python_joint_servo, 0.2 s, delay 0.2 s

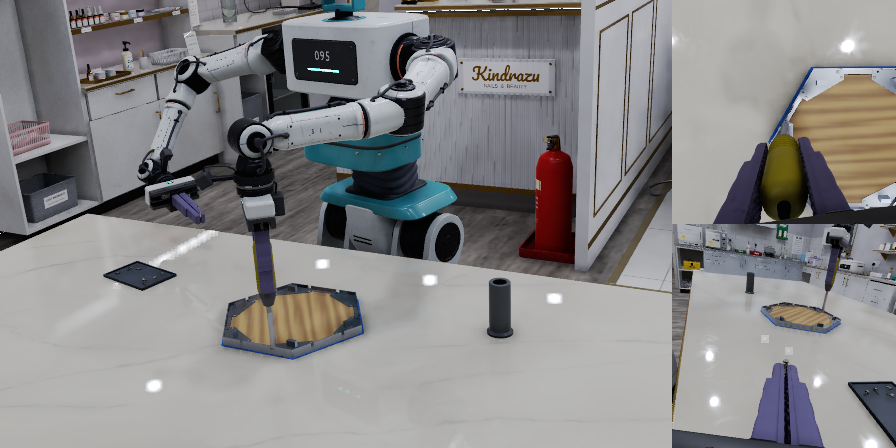R joints 48 75 -97 86 0 62 -136, 364 -250 81, 17 96 -23, 98 -17 0, 2. L joints 82 30 -80 50 80 -91 165, 616 297 142, 0 1 -100, -57 -82 -1, 34. Torso joints 369. Base. Camera 1464 1359 721, -66 -68 -34, -70 71 -7
right.servo_j([0.840, 1.307, -1.686, 1.504, -0.001, 1.084, -2.382])
right.gripper.move(0.002)
left.servo_j([1.437, 0.521, -1.388, 0.874, 1.403, -1.585, 2.876])
left.gripper.move(0.034)
torso.move(0.369)
base.move(0.000, 0.000, 0.000)

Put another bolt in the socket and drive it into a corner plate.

right.servo_j([0.841, 1.305, -1.686, 1.502, -0.002, 1.084, -2.380])
right.gripper.move(0.000)
left.servo_j([1.422, 0.517, -1.385, 0.866, 1.398, -1.574, 2.870])
left.gripper.move(0.024)
